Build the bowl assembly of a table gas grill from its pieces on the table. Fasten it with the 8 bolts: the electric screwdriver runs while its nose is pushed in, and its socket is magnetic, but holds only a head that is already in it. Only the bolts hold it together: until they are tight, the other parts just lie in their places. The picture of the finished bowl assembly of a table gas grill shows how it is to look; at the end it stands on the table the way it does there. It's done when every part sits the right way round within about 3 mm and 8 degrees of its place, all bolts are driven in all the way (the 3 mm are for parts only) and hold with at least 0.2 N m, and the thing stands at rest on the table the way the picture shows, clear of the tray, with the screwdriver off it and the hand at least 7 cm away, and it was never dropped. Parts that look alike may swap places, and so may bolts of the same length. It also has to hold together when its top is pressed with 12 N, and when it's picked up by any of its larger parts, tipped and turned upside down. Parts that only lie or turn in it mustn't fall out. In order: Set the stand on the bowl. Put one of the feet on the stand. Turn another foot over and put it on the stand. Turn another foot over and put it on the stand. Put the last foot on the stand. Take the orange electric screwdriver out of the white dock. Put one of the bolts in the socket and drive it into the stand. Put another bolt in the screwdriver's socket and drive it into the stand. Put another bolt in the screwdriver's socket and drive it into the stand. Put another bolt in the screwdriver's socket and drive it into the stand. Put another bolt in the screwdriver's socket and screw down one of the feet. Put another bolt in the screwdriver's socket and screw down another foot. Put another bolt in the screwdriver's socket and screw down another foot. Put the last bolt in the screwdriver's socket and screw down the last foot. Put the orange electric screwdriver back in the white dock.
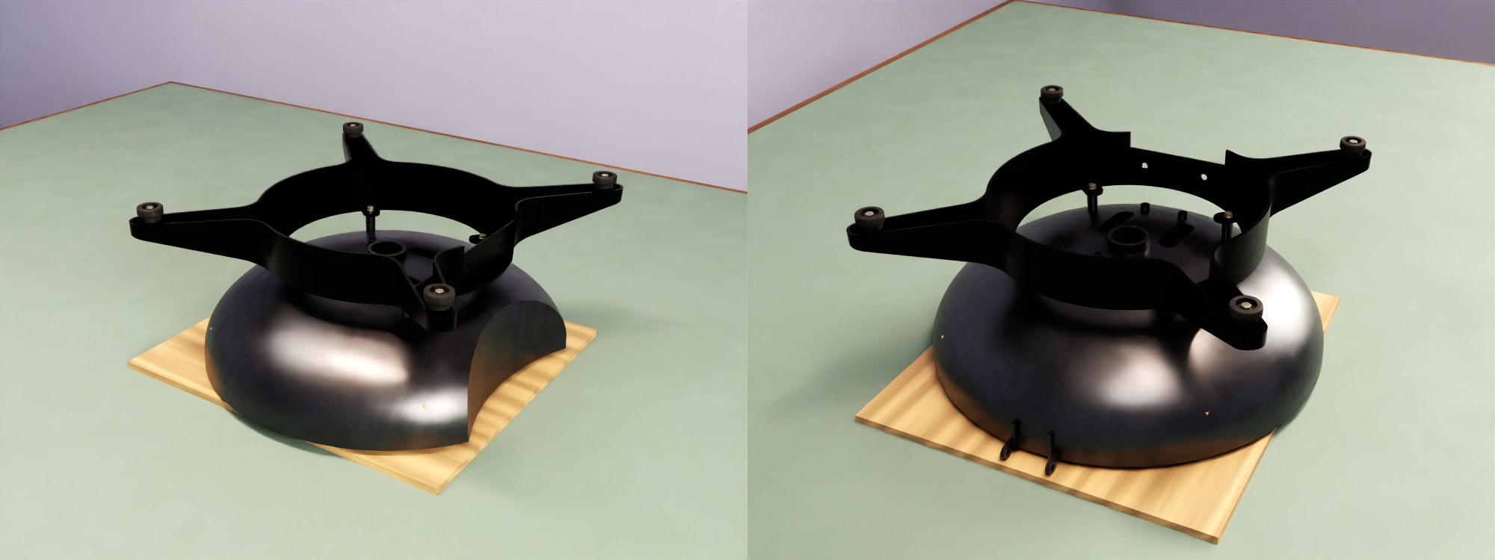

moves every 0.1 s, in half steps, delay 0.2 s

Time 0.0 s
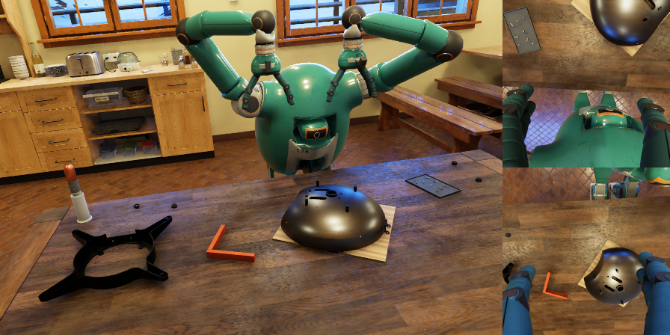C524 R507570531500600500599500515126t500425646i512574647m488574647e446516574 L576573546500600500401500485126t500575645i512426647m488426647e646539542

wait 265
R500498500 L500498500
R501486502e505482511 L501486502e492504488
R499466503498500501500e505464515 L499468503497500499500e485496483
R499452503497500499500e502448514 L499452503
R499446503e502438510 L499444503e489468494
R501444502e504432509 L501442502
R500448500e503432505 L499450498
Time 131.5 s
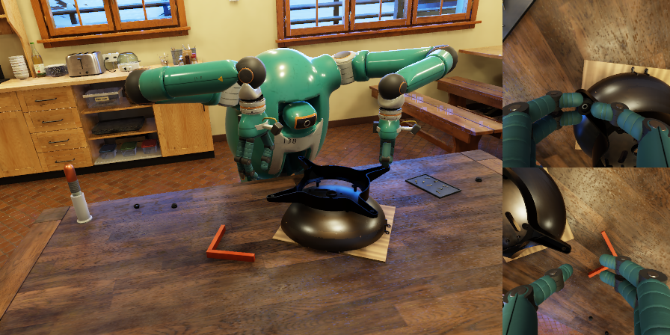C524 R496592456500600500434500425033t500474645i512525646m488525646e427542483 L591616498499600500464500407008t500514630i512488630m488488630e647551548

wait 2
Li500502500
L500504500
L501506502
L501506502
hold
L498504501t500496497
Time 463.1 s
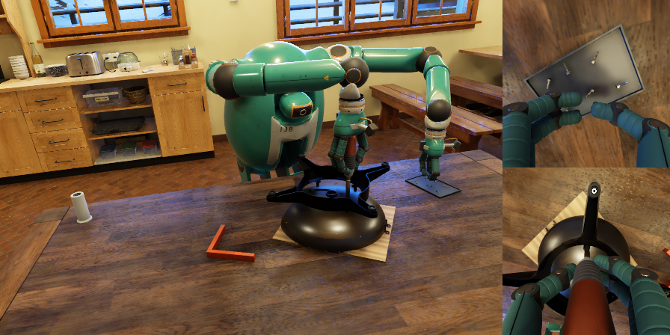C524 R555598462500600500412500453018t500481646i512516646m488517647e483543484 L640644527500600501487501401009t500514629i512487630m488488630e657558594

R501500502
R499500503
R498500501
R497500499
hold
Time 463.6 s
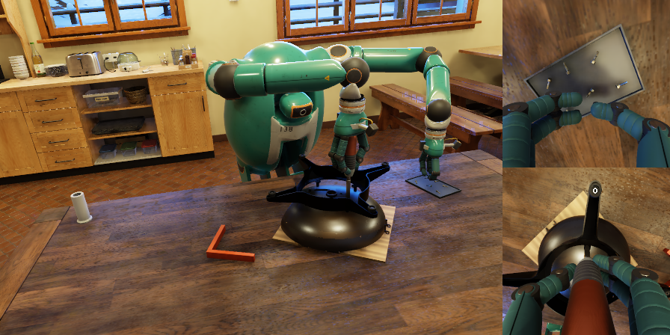C524 R555598462500600500412500453018t500481646i512516646m488517647e484543484 L640644527500600501487500401009t500514629i512487630m488488630e657558594

R499500498
hold
R501500497
hold
R503500501
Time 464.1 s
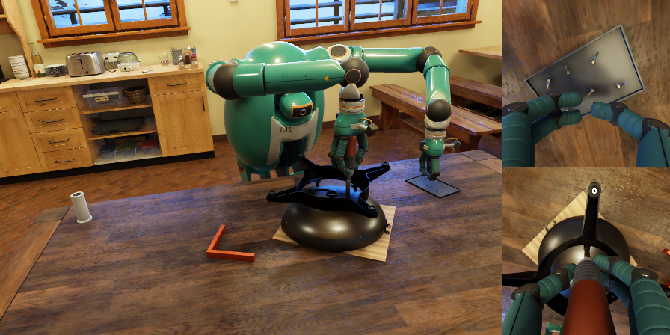C524 R555598462500600500412500453018t500481646i512516646m488517647e483543484 L640644527500600501487500401009t500514629i512487630m488488630e657558594

R503500503
hold
R500500500
hold
R500500500
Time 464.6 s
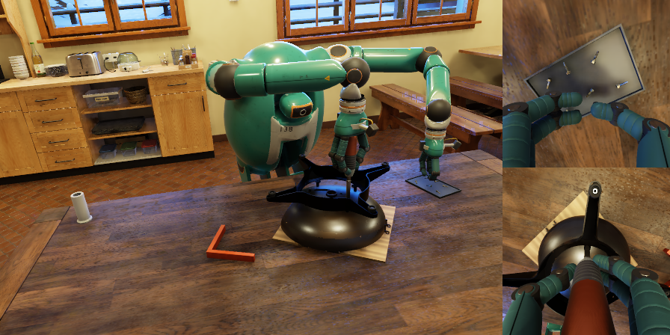C524 R555598462500600500412500453018t500481646i512516646m488517647e484543484 L639644527500600501487501401009t500514629i512487630m488488630e657558594

hold
hold
hold
hold
R498500501
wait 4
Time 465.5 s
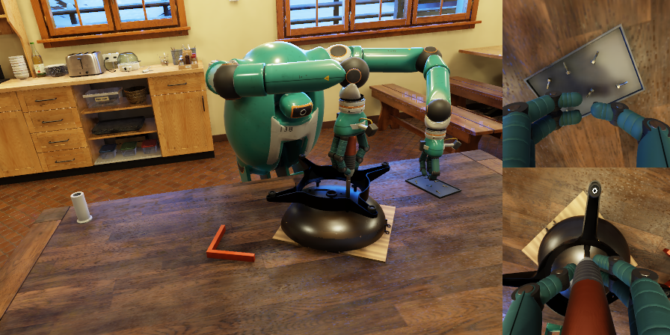C524 R555598462500600500412500453018t500481646i512516646m488517647e484543484 L640644527500600501487500401009t500514629i512487630m488488630e657558594

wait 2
R499500498
hold
R497502499
R497506499
R498510501i500488496
R500510500
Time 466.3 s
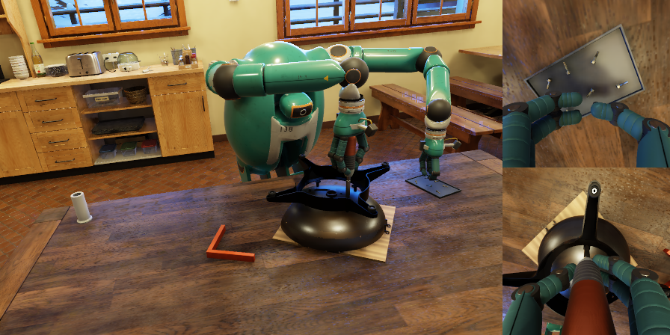C524 R555598462501600500412500453018t500481646i512516646m488517646e483543484 L640644527500600500487500401009t500514629i512487630m488488630e657558594

Rm500483493
hold
hold
Rm500484494
R499504498
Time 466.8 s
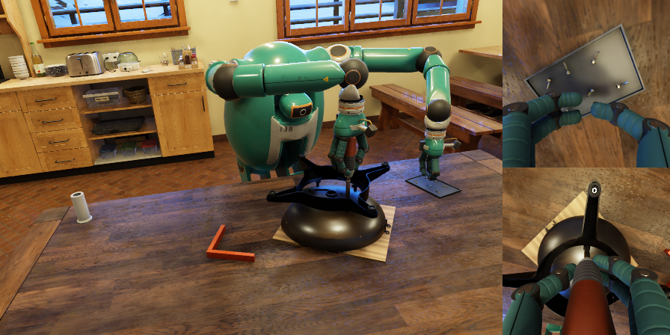C524 R555599462501600500412500453018t500481646i512516646m488517646e483543484 L640644527500600501487500401009t500514629i512487630m488488630e657558594

R499498498i500489496
R499494498
hold
hold
hold
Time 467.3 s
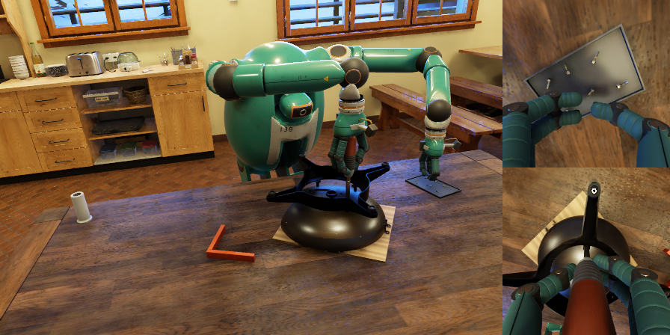C524 R555598462500600500412500453018t500481646i512516646m488517646e483543484 L640644527500600501487501401009t500514629i512487630m488488630e657558594

hold
Rt500518493
R500502500
R500508500
Rm500485494
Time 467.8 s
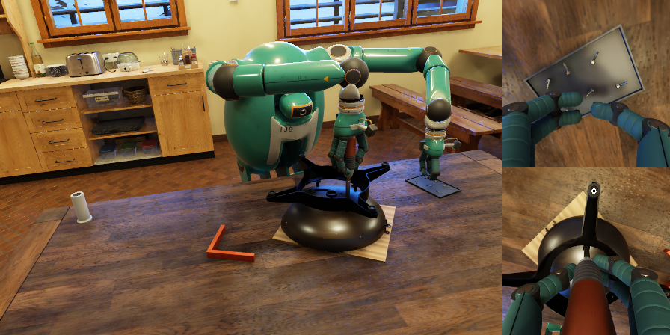C524 R555598462500600500412500453018t500481646i512516646m488517646e483543484 L640644527500600500487500401009t500514629i512487630m488488630e657558594

hold
hold
hold
hold
R500510500i500490496
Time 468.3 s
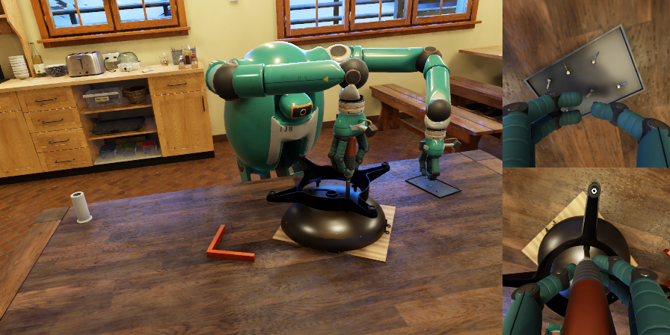C524 R555598462501600500412501453018t500481646i512516646m488517646e483543484 L640644527500600501487500401009t500514629i512487630m488488630e657558594

hold
R497510499
R497510499
Ri500489496
R500512500
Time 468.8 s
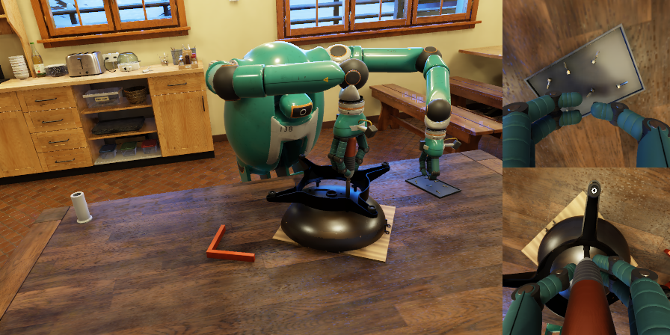C524 R555599462501600500412501453018t500481646i512516646m488517646e483543484 L640644527500600500487500401009t500514629i512487630m488488630e657558594

hold
L499504498500508500500
L498508496500518500500
R499510498 L498512496500524500500
L498512496500524500500
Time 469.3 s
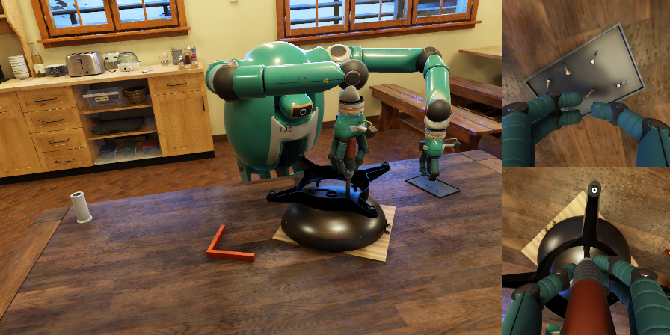C524 R555599462501600500412500453018t500481646i512516646m488517646e483544484 L639644527500600500483500402009t500514629i512487630m488488630e657558594

R497512499 L497510497500524500500
L497510497500522500500
L499510498500514500500
R500510500 L501510497
L501510497
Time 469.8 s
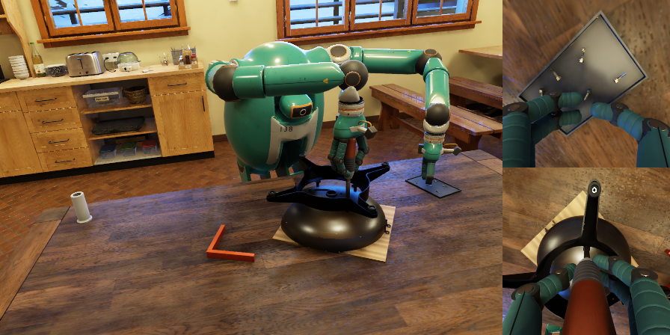C524 R555599462501600500412501453018t500481646i512516646m488517646e483544484 L639647526500600501462500407009t500514629i512487630m488488630e657560593

R499512498t500518492 L500510500
L500512500
L502512499
Rt500519492m500484494 L502510499
Ri500488496 L499508498
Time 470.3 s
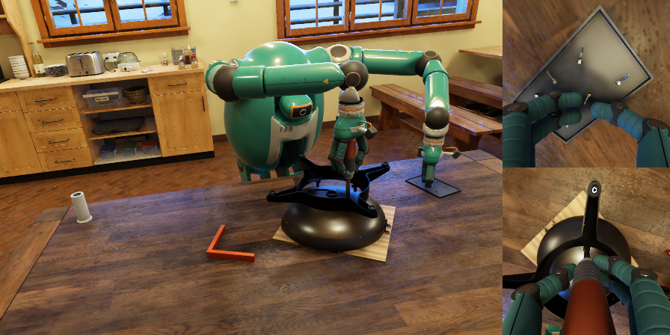C524 R555600462501600500412501453018t500481646i512516646m488517646e483544484 L639650526500600500462500408009t500514629i512487630m488488630e657561592

R500512500t500520491m500483493 L499506498
L501506497
Rt500519492 L501506497
L500506500
R499512498 L500500500
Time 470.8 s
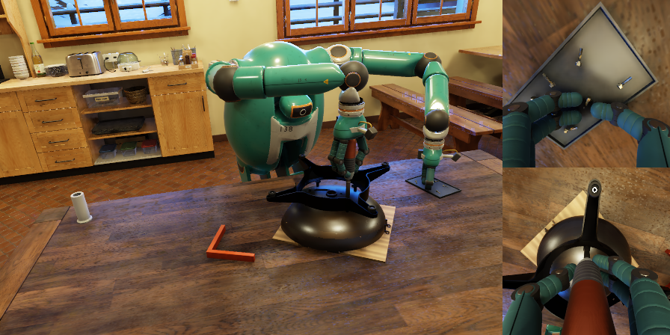C524 R555600462501600500412501453018t500481646i512516646m488517646e483544484 L639652526500600500462500408009t500514629i512487630m488488630e657563591

Lt500501501m500499501
Li500499501
hold
hold
hold
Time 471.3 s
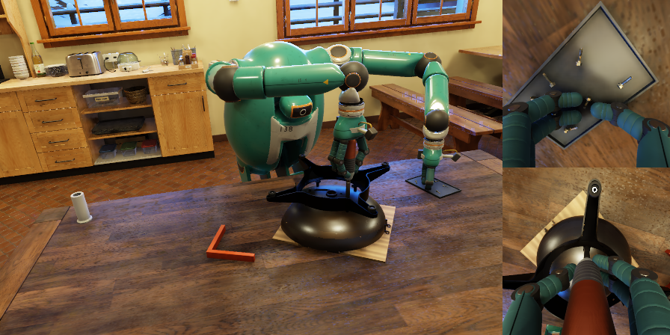C524 R555600462501600500412501453018t500481646i512516646m488517646e483544484 L639652526500600500462500408009t500514629i512487630m488487630e657563591

Lt500498500i500502500m500501500
R498512501 Lt500498499m500502499
Rm500484494 Lt500496498i500503498m500503498
L500504500t500495497i500504498m500504498
Ri500489496 Lt500497499i500503499m500503499
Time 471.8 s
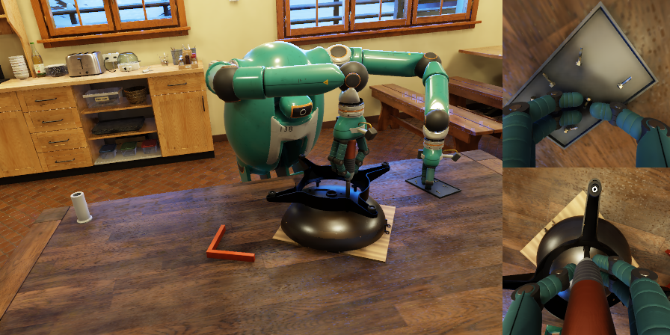C524 R555600462501600500412500453018t500481646i512516646m488517646e483544484 L639652526500600500462500408007t500512629i512489630m488488630e657563592

R499512498 Lt500498499
L501502497t500499500m500501500
L501504497t500498500i500502500m500502500
Lt500498500m500502500
Li500502500m500502500
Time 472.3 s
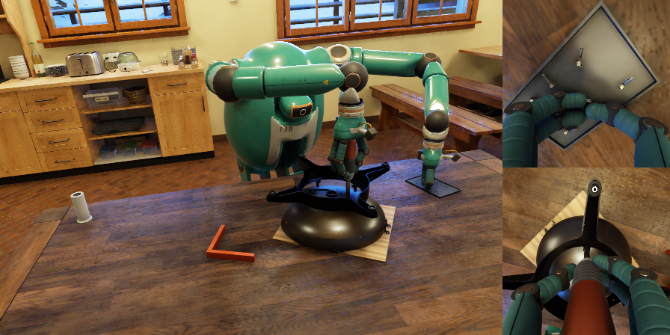C524 R555600462501600500412501453018t500481646i512516646m488517646e483544484 L639653526500600500462500408000t500508627i512492629m488492629e657563591

Lt500498499i500502500m500502500
Lm500502500
Lt500498500
Lt500500501i500500501m500500501
hold
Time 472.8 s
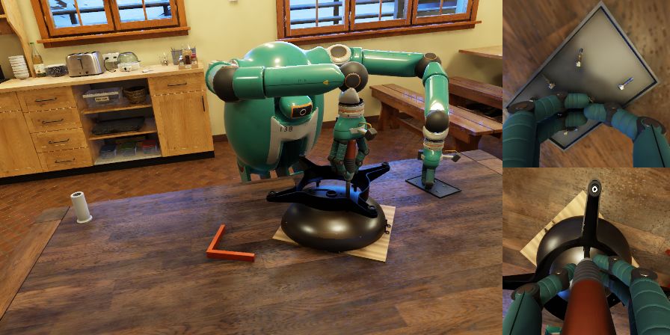C524 R555600462501600500412501453018t500481646i512516646m488517646e483544484 L639653526500600500462500408000t500506627i512495628m488495628e657563591

hold
hold
Le500534513
hold
Lt500499500m500501500
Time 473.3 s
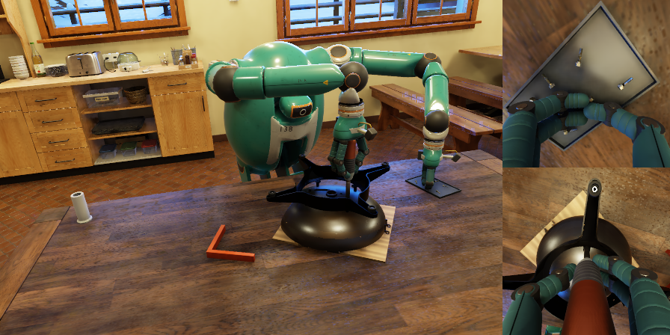C524 R555600462501600500412501453018t500481646i512516646m488517646e483544484 L639652526500600500462500408000t500506627i512495629m488495629e657563591

L500504500
hold
hold
Ri500488495
Li500501501
hold
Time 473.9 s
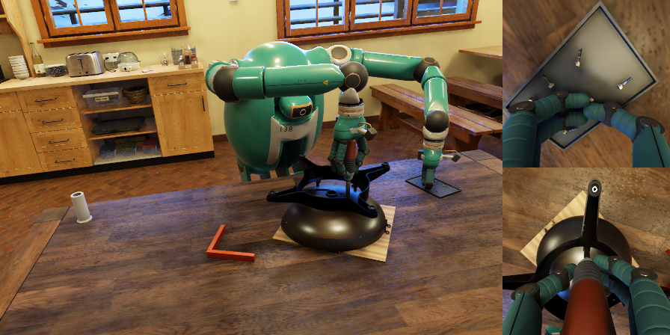C524 R555600462501600500412501453018t500481646i512516646m488517646e483544484 L639653526500600500462500408000t500506628i512495629m488495629e656567593

hold
R499512498m500483493
Rt500520491i500487495
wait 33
R499510498 L500502500
R499496498 L500492500
R499476498 L500478500500502500500
R497448499 L497460497497508503500m500501500
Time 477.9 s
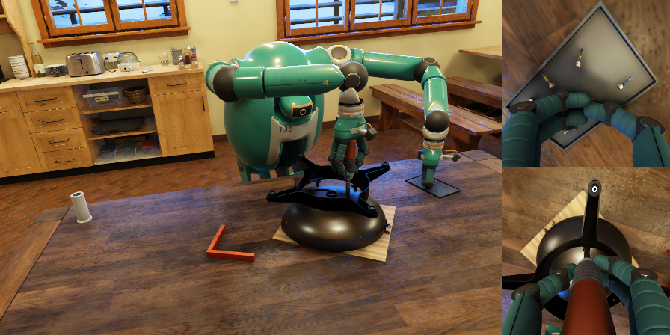C524 R555600462501600500412501453018t500481646i512516646m488517646e483544484 L639652526500600500462500408000t500506628i512495629m488495629e657567593

R499418503499500498500 L490448498495516509500
R506416517503496492500 L482450499493528514500
R513432529507492486500 L478460501490536518500t500498500
R521458541510490480500 L477466497487542519500
R523482549511490475500 L477468497485544520500
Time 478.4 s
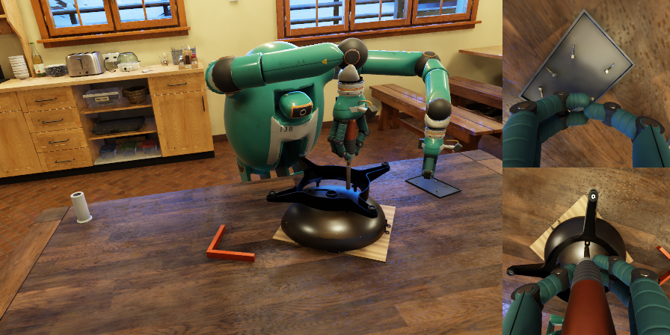C524 R555585463503600501412503452018t500481646i512516646m488517646e483538484 L637642526494600497451495413000t500506628i512495630m488495629e658562597

R522498554512488473500e464514494 L477470497482542519500i500502499m500502500
R522502554511486471500 L476470500480542518500
R525506554511488471500 L476470500477544517500
R527508554511488471500 L476474500477542517500t500498499
R527510554509488472500 L475474498474540516500
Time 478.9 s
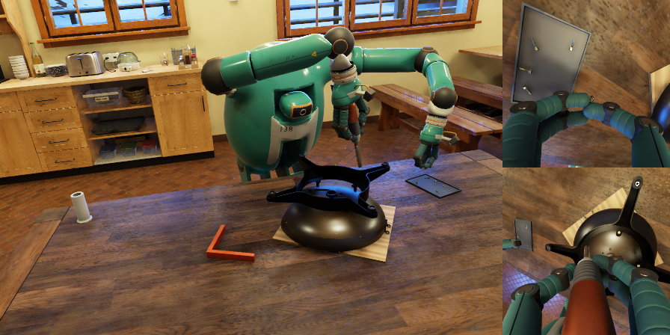C524 R562580476525596511422527444018t500481646i512516646m488517646e475539483 L630633525474596488424472441000t500505629i512495630m488496630e659559603

R526512552508488470500 L475472498474540514500
R527514554508488470500 L473472499472540515500
R528516555508490470500 L475472498469540514500
R529518557508490470500 L475474498468538512500
R530520555505490469500 L473476499466536511500
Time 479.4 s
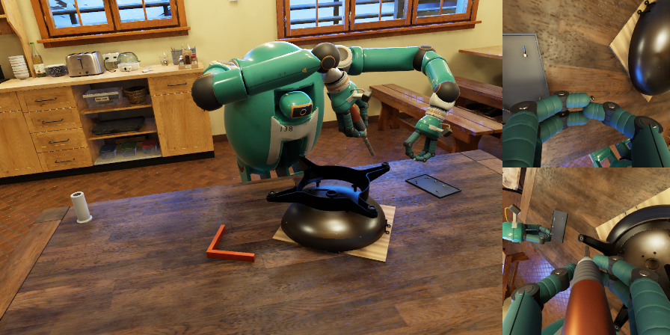C524 R570583491548585522439551439018t500481646i512516646m488517646e469549482 L622625524454587480415451482000t500505629i512495630m488496630e659558609

R534526555504490472500e494546501 L470476496464536512500
R538532553504492476500 L469480495466532511500
R540536539503496483500 L470492492473524508500e500514500
R539536526 L472504491482516504500
R529530515 L479510492493508503500
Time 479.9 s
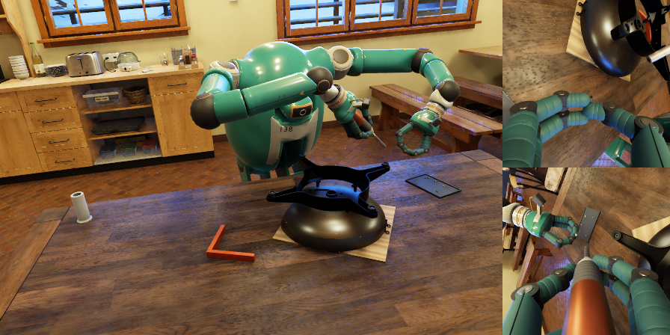C524 R579589506566568531460567438018t500481646i512516646m488517646e467562482 L614618523438573472422444527000t500505629i512495630m488496630e659561613

R519518509 L487510495
R510510502
hold
hold
hold
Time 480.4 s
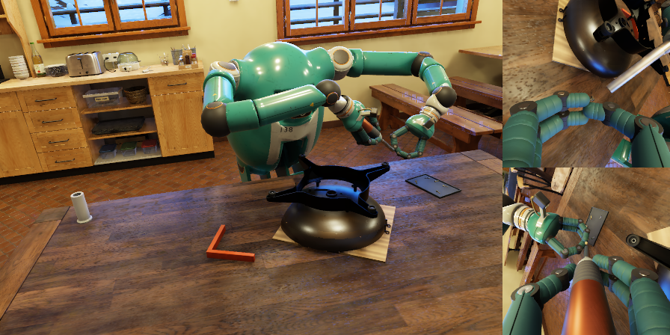C524 R586595510568566532462569438018t500481646i512516646m488517646e473567483 L609619521434569471426444537000t500505629i512495630m488496630e659564611

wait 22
R503500501
R510504502
R515506504
R515506504
R512504503498500501500
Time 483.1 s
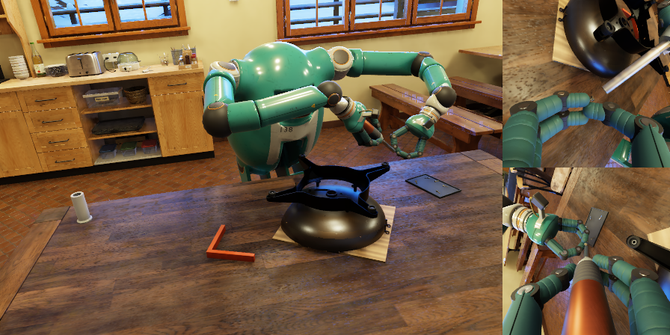C524 R587596510568566532462569438018t500481646i512516646m488517646e473567483 L609619522434569471426444537000t500505629i512495630m488496630e659564611

R510502502
hold
hold
hold
hold
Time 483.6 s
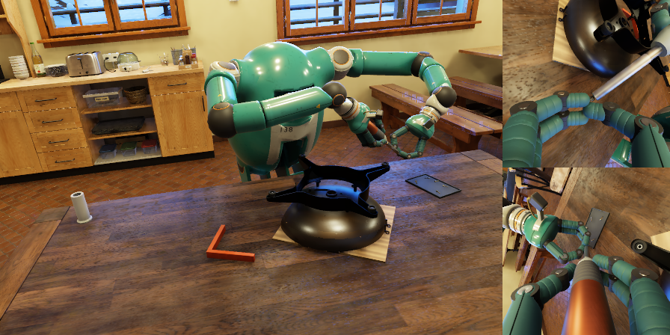C524 R590597511568566532462569438018t500481646i512516646m488517646e477568483 L609619522434569471426444537000t500505629i512495630m488496630e659564611

Ri500486494
hold
R501500502
R503500501
R503502501489488494500
R503502501472472487500
R501502502452452478500
R501500502436438470500e501500502 Lt500497499i500503499m500502499
R501500502429430466500 Lt500497498
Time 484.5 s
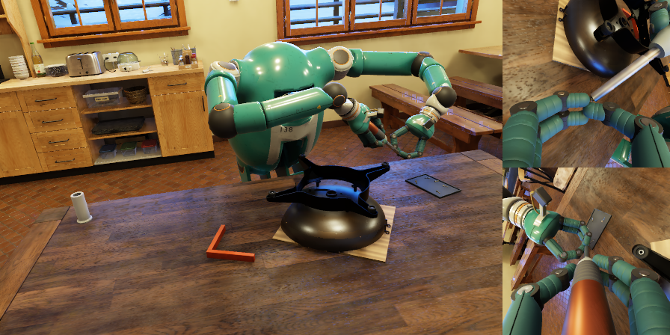C524 R591598511568566532472564428018t500481646i512516646m488517646e477569483 L610619522434569471426444537000t500505629i512495630m488496630e659564611

R501500502427428465500 Lt500498499i500502499
R499504503429430465500
R502502504429430466500e500502500
R501500502433434469500t500521491
R501500502436438470500
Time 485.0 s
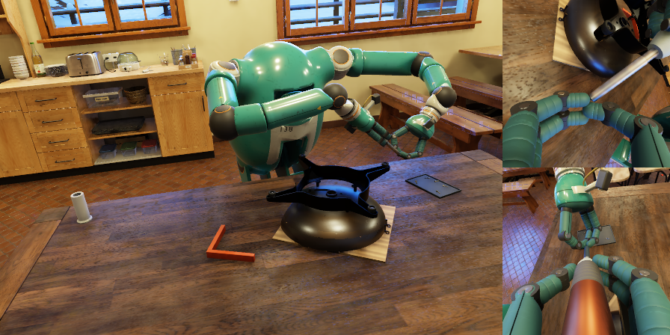C524 R591598512568566532538505408018t500481646i512516646m488517646e477570484 L610619522434569471426444537000t500505629i512496630m488496630e659564611

R498500501458458480500
R497496499483482492500
R495492498
R492490497
L500502500499500498500
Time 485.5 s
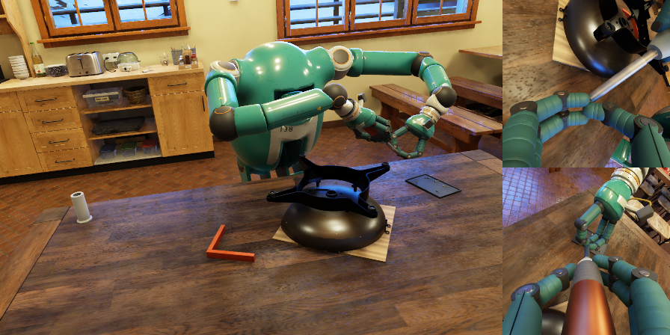C524 R591598512568566532569459440018t500481646i512516646m488517646e477570484 L609619522434569471426444537000t500505629i512495630m488496630e659564611

Rt500520491 Li500503499
R499496498 Lt500497498m500503499
Li500503498
Rt500521491
L501500502t500498499i500502499m500501499
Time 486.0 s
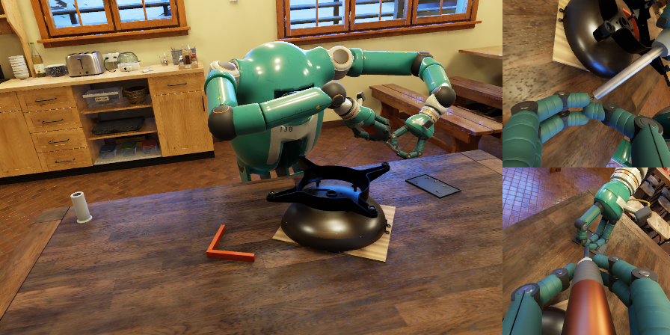C524 R590597511568566532569459440018t500481646i512516646m488517646e477570484 L609619521434569471425445537000t500505629i512496630m488496630e659564611

hold
hold
hold
Lm500502499
hold
